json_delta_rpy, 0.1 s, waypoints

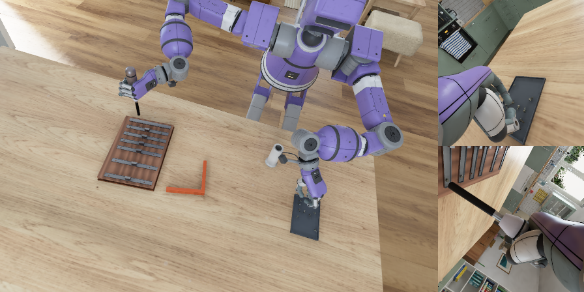R 439 -597 195, 8 -99 -11, 99 9 -10, 0, tips 36 64 102, 20 36 70, 5 36 69, -10 32 64. L 574 125 55, 3 4 -100, -67 -74 -5, 1, tips 17 -35 107, 18 -59 108, 6 -43 74, -10 -40 66. Base. Camera 1077 -156 902, -59 -5 -81, -26 96 13

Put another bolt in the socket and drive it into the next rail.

{"right": {"position": {"x": -0.6, "y": -0.3, "z": 0.1}, "rotation": {"roll": 0.3, "pitch": -0.1, "yaw": -0.8}, "thumb": {"thumb_x": -1.8, "thumb_y": 1.0, "thumb_z": -0.3}, "index": {"index_x": 1.3, "index_y": 9.8, "index_z": -12.7}, "middle": {"middle_x": 0.2, "middle_y": 7.0, "middle_z": -11.9}, "ring": {"ring_x": -0.6, "ring_y": 9.8, "ring_z": -9.9}}, "left": {"position": {"x": -1.1, "y": 19.9, "z": -3.6}, "rotation": {"roll": 0.3, "pitch": 0.0, "yaw": 26.1}, "grip": 0.00, "thumb": {"thumb_x": 0.1, "thumb_y": -0.5, "thumb_z": 0.4}, "index": {"index_x": -0.1, "index_y": 0.0, "index_z": 0.0}, "middle": {"middle_x": 0.8, "middle_y": -0.6, "middle_z": -0.8}, "ring": {"ring_x": 0.0, "ring_y": 0.0, "ring_z": 0.1}}, "base": {"forward": -0.2, "left": -0.2, "turn_left": 0.0}}
